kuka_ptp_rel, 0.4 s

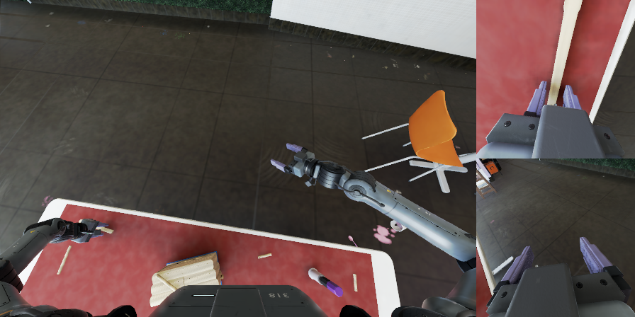R joints 24 69 -57 119 -13 -12 60, 478 -188 312, 60 60 -53, 71 -71 0, 94. L joints 6 68 -62 44 -34 16 141, 173 717 22, 0 0 -100, 96 -27 0, 36. Torso joints 591. Base. Head 0 69. Camera 216 0 938, 36 0 -93, 0 -100 0

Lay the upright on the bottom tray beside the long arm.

L: PTP_REL {A1 0.96, A2 -1.68, A3 -0.58, A4 -2.63, A5 -0.10, A6 0.42, A7 -0.95}
L: GRIP(31.8)
